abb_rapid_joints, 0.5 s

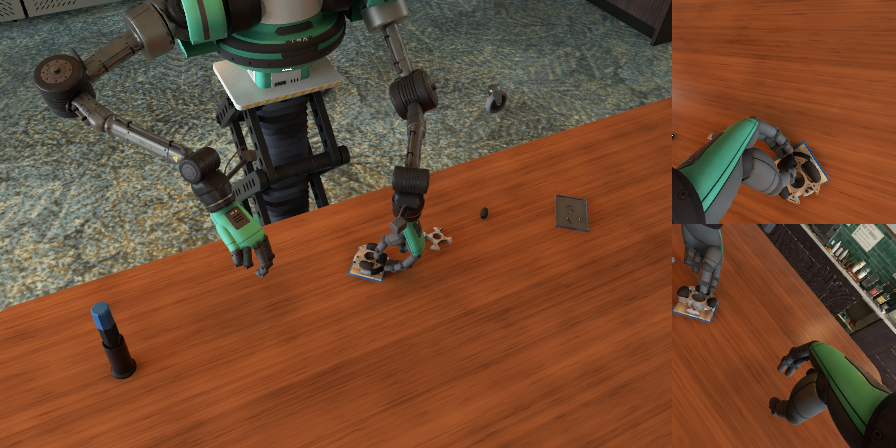R joints 47 75 -59 116 59 -46 24, 477 -267 883, 0 0 -100, 93 36 0, 40, tips 15 19 124, 24 74 125, 7 75 125, -10 40 66, -21 39 60. L joints 48 6 -42 67 30 -95 83, 523 17 797, -38 -46 -81, -56 -58 59, 19, tips 15 -29 124, 24 -62 125, 6 -64 125, -10 -43 56, -22 -42 51. Torso joints 278. Base. Camera 1290 -500 1810, -63 33 -70, 44 90 2
T_ROB_R: MoveAbsJ [47.3,75.1,-58.5,115.8,58.6,-46.5,24.5], vmax, fine, tool0;
T_ROB_R: g_MoveTo 40.1;
T_ROB_R: Set_thumb [14.8,19.4,124.2];
T_ROB_R: Set_index [23.9,74.3,125.4];
T_ROB_R: Set_middle [6.7,74.6,125.2];
T_ROB_R: Set_ring [-10.2,40.4,66.1];
T_ROB_R: Set_little [-21.4,39.3,59.6];
T_ROB_L: MoveAbsJ [47.6,6.1,-42.1,67.3,30.2,-95.3,82.9], vmax, fine, tool0;
T_ROB_L: g_MoveTo 19.0;
T_ROB_L: Set_thumb [14.9,-29.0,123.8];
T_ROB_L: Set_index [23.9,-62.5,125.3];
T_ROB_L: Set_middle [6.0,-63.5,124.7];
T_ROB_L: Set_ring [-10.1,-43.1,56.0];
T_ROB_L: Set_little [-22.1,-42.0,50.9];
Set_torso [278.4];
Set_base [0.0,0.0,0.0];

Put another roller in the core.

T_ROB_R: MoveAbsJ [47.4,75.1,-58.5,115.7,58.6,-46.5,24.4], vmax, fine, tool0;
T_ROB_R: g_MoveTo 40.4;
T_ROB_R: Set_thumb [14.9,18.9,124.0];
T_ROB_R: Set_index [23.9,74.7,125.0];
T_ROB_R: Set_middle [6.6,74.7,125.1];
T_ROB_R: Set_ring [-10.2,40.4,66.2];
T_ROB_R: Set_little [-21.3,39.3,59.7];
T_ROB_L: MoveAbsJ [48.1,6.1,-41.9,66.1,30.3,-94.8,82.1], vmax, fine, tool0;
T_ROB_L: g_MoveTo 19.2;
T_ROB_L: Set_thumb [14.9,-30.0,123.8];
T_ROB_L: Set_index [23.9,-64.5,125.3];
T_ROB_L: Set_middle [5.9,-63.0,124.6];
T_ROB_L: Set_ring [-10.1,-41.1,59.0];
T_ROB_L: Set_little [-21.1,-40.0,54.0];
